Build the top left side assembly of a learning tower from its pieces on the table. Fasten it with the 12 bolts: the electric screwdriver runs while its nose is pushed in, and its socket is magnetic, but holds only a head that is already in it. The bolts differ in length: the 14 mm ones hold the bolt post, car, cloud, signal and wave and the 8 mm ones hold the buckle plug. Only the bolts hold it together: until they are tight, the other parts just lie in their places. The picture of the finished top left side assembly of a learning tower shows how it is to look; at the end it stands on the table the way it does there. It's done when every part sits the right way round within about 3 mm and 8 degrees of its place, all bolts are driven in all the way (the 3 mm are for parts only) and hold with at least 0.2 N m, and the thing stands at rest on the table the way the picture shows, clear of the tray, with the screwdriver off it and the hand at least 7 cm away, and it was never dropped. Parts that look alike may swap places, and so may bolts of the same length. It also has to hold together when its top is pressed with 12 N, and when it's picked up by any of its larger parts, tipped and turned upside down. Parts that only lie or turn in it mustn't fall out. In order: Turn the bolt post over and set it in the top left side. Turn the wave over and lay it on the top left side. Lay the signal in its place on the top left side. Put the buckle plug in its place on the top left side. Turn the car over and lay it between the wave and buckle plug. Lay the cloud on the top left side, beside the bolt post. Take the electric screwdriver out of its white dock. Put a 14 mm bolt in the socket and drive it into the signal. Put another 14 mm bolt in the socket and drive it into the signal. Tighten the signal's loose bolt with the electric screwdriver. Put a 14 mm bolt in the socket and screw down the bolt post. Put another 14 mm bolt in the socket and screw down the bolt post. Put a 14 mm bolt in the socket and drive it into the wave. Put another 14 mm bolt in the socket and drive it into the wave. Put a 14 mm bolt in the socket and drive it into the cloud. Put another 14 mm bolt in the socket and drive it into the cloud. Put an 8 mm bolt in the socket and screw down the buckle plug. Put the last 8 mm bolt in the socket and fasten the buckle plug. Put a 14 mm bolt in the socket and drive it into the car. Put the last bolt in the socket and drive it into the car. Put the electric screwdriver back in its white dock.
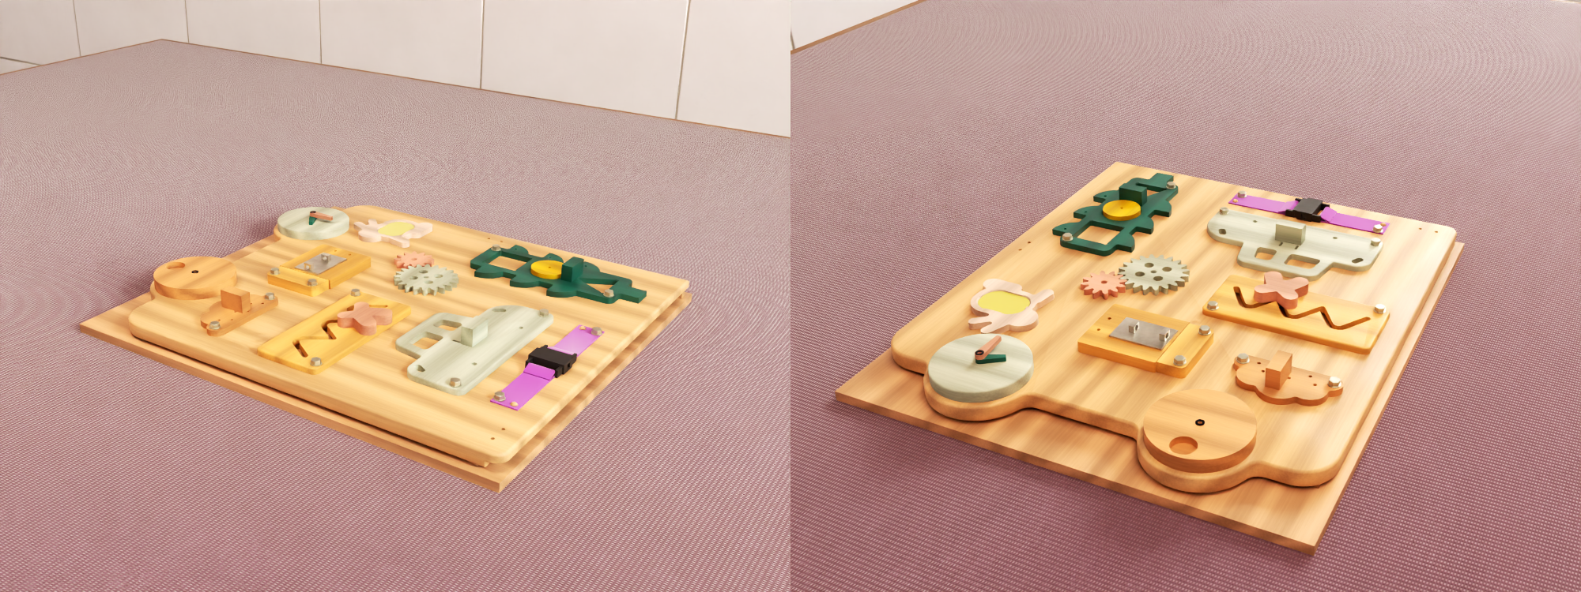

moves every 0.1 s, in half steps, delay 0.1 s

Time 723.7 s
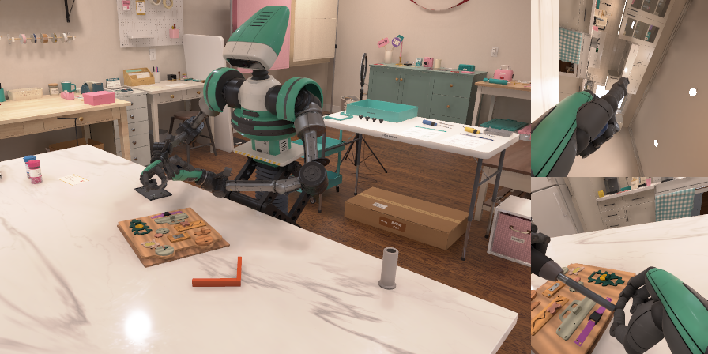C520 R404659648547564439426491433000t518539606i520552608m507544566r490542558l479541553e411637778 L420614625442422523557481580000t566405579i522463574m505464574r489470567l472461571e542637626

hold
hold
hold
hold
Rt501503498
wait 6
R499500503
R497502504
R497504504
R497504504 L500498500
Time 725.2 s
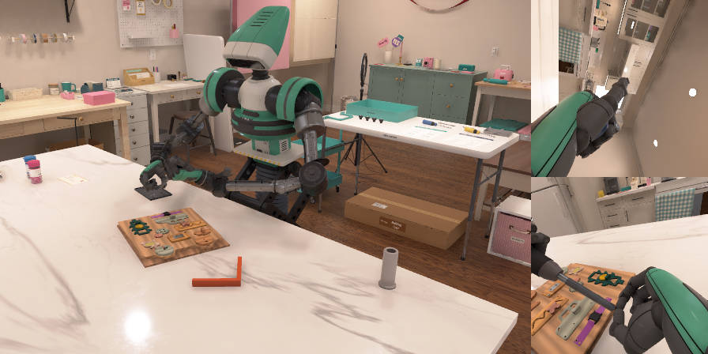C520 R404660648547564439426491433000t518539606i520552608m507544566r490542558l479541553e411636778 L420614625442422523558481580000t566405579i522463574m505464574r489470567l472461571e542637626

hold
Rt500503499
hold
hold
hold
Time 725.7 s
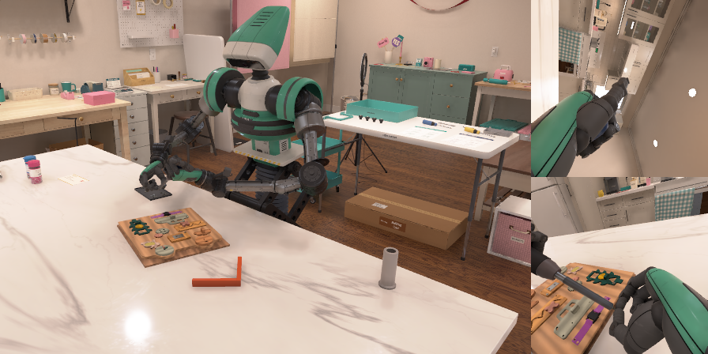C520 R403660648547564439426491433000t519539606i520552608m507544566r490542558l479541553e411636778 L420614625442422523557481580000t566405579i522463574m505464574r489470567l472461571e542637626

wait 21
R499500503
R499502503
R496504506
R495508509
R494508510
R494508510 Lm500498493
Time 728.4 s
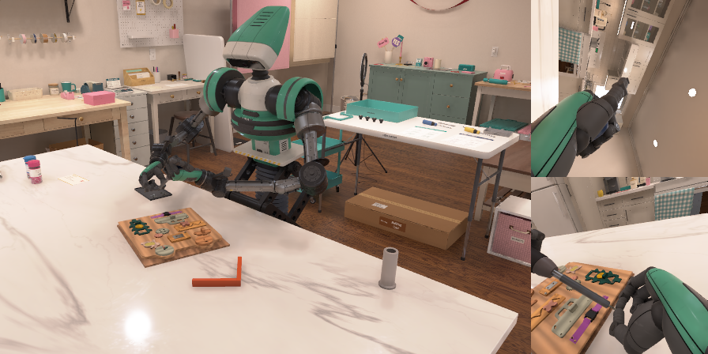C520 R403661649547564439426491433000t518540606i520551607m507544566r490542558l479541553e410635779 L420614625442422523558481580000t566405579i522463574m505464574r489470567l472461571e542637626

R493508508t500503499
R496506504i500498499
R499504503
Ri500497499
hold
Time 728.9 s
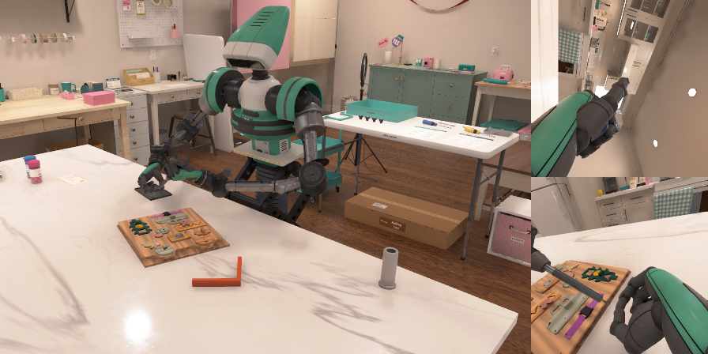C520 R401663651547564439426491433000t518540606i520550607m507544566r490542558l479541553e410634781 L420614625442422523557481580000t566405579i522463574m505464574r489470567l472461571e542637626

R500498500
Rt500503498
hold
hold
hold
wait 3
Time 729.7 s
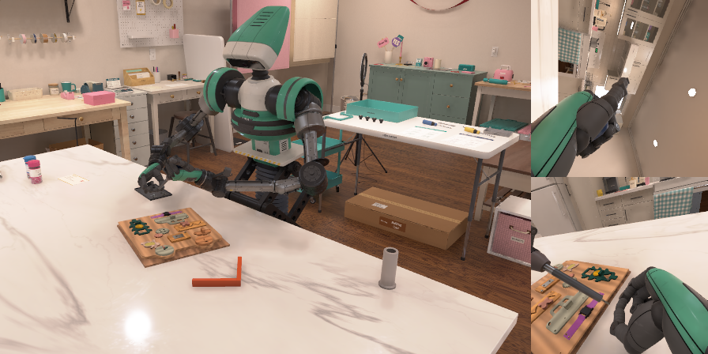C520 R401663651547564439426491433000t518540606i519550607m507544566r490542558l479541553e410634781 L420614625442422523557481580000t566405579i522463574m505464574r489470567l472461571e542637626

hold
hold
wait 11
Ri500498499l500500501
Rt500500499i500502500m500500502r500500502l501499502
Rt499497500i499507501m500500505r501497504l500499503
